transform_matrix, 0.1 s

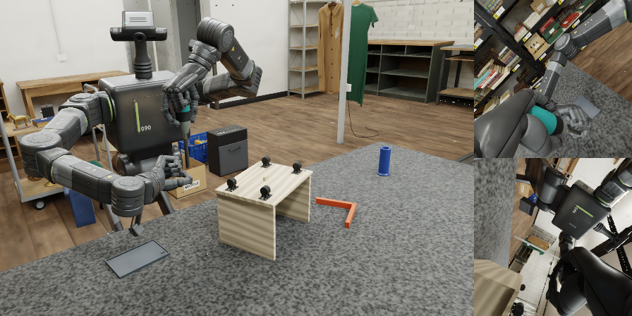R 507 -82 215, 9 98 -15, -99 10 8, 0, tips 18 40 106, 19 51 107, 7 44 66, -10 41 59, -22 41 53. L 509 -96 372, 3 0 -100, 10 99 0, 28, tips 15 -20 124, 24 -63 125, 7 -63 125, -11 -43 56, -22 -42 51. Base. Camera 1324 -484 600, -78 52 -35, 57 82 -4
right matrix: -0.092 -0.992 0.091 0.507 -0.143 0.103 0.984 -0.082 -0.985 0.077 -0.152 0.215; gripper: 0.000; thumb: 0.018 0.040 0.106; index: 0.019 0.051 0.107; middle: 0.007 0.044 0.066; ring: -0.010 0.041 0.059; little: -0.022 0.041 0.053
left matrix: -0.994 0.102 0.027 0.509 0.103 0.995 0.001 -0.096 -0.027 0.004 -1.000 0.372; gripper: 0.028; thumb: 0.015 -0.020 0.124; index: 0.024 -0.063 0.125; middle: 0.007 -0.063 0.125; ring: -0.011 -0.043 0.056; little: -0.022 -0.042 0.051
base: 0.000 0.000 0.000

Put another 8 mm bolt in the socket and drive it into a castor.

right matrix: -0.091 -0.992 0.090 0.507 -0.144 0.103 0.984 -0.082 -0.985 0.077 -0.152 0.215; gripper: 0.001; thumb: 0.018 0.044 0.104; index: 0.020 0.047 0.105; ring: -0.010 0.042 0.059
left matrix: -0.994 0.103 0.028 0.509 0.103 0.995 0.002 -0.096 -0.027 0.005 -1.000 0.375; gripper: 0.013; thumb: 0.017 -0.046 0.117; index: 0.022 -0.052 0.121; middle: 0.006 -0.052 0.121; ring: -0.010 -0.043 0.056; little: -0.022 -0.041 0.051
